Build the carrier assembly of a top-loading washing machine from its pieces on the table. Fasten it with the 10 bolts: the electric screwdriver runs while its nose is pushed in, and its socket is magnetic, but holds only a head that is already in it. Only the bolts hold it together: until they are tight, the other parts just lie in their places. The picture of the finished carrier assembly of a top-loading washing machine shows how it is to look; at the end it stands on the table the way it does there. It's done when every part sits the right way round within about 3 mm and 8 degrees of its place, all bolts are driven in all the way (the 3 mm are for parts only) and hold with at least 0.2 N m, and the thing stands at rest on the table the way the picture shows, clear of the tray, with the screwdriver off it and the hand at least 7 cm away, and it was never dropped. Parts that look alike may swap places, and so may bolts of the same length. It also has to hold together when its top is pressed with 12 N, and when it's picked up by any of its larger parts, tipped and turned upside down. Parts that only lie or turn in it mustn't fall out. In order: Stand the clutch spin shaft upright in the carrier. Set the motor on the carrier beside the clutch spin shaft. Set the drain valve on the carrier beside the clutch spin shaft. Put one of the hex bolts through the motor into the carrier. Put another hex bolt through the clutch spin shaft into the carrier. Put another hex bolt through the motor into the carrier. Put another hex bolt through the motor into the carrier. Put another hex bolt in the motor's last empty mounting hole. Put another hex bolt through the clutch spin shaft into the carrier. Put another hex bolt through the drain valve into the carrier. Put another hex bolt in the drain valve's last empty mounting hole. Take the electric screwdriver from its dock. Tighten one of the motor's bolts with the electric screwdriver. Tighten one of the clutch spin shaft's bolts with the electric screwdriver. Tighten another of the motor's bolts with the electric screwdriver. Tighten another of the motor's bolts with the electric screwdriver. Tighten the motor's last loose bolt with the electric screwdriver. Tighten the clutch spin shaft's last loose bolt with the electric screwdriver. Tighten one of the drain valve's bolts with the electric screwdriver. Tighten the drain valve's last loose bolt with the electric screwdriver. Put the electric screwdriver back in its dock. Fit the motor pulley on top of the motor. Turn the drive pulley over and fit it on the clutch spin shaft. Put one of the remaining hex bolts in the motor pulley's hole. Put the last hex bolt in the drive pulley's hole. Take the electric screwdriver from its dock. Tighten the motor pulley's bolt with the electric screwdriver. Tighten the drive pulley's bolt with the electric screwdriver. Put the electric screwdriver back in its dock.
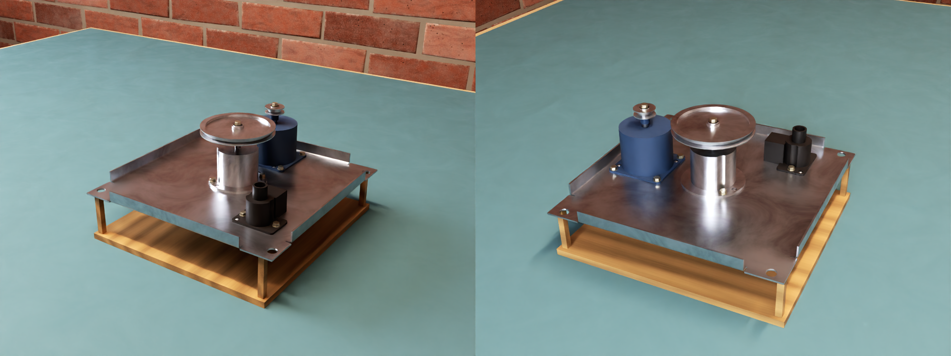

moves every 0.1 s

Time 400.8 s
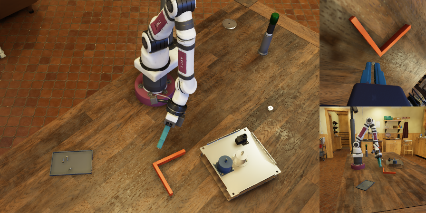C553 R508765405469585458478451416006

R558493512498513480500
R557494511498513480500
R557494511499514480500
R557495510500514480500
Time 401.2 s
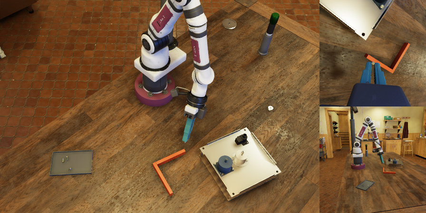C553 R532762410485590459450457425006

R557496510500514480500
R557498511501514481500
R557499512502514481500
R556501511502513481500
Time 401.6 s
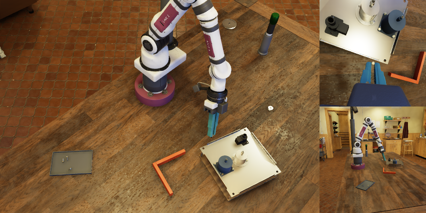C553 R555761415500592461426474438006

R553502511502513481500
R547503509503511483500
R540503507503509486500
R530504504502507490500
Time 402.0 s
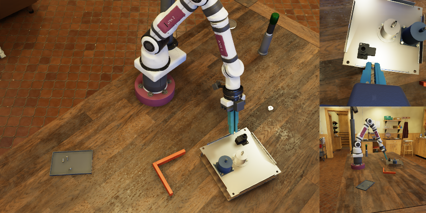C553 R575762419514592462413494451006

R520505502501504493500
R511505500501502496500
R505503499
R501502499
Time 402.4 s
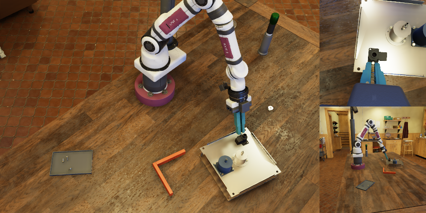C553 R580764419518591463411500455006

hold
R500500500
hold
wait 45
R500501500
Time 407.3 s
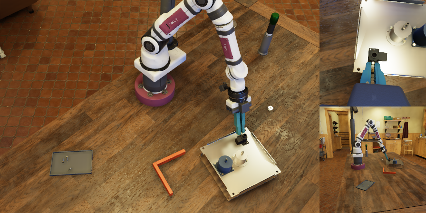C553 R580764419519591463411500454006

R500503499
R500504499
R500504500
R500503500
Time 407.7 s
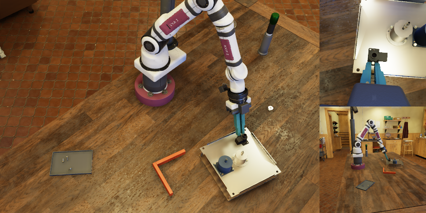C553 R580766419519591463411500454006

hold
R500502500
hold
R499502501
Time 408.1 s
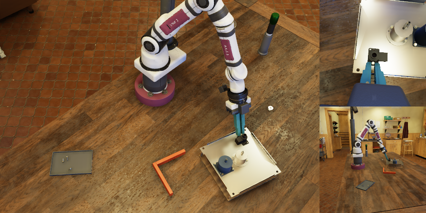C553 R581766419519591463411500454006

hold
R498502500
R499502499
R500502499
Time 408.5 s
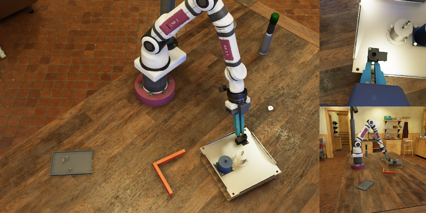C553 R580766419519591463411500454006

R500503499
hold
hold
hold
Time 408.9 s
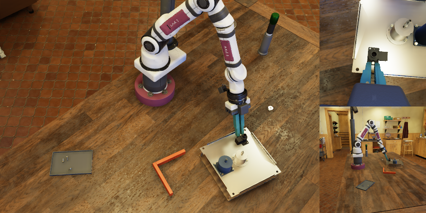C553 R580767419519591463411500454006

hold
hold
hold
hold
hold
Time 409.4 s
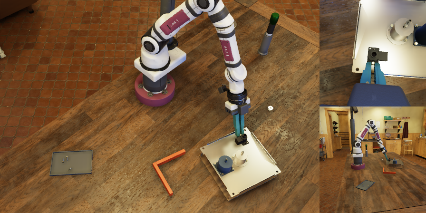C553 R580767419519591463411500454006

hold
hold
hold
hold
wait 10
